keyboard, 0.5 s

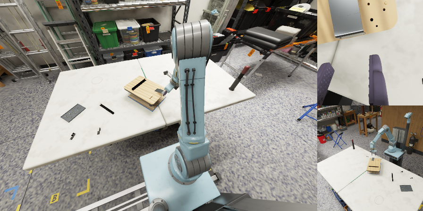R 77 535 575, -30 93 22, 60 0 80, 48. Base. Camera 676, 0 78 62, 100 0 0

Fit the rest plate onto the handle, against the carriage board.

> d6 f12 s2 i15 j20
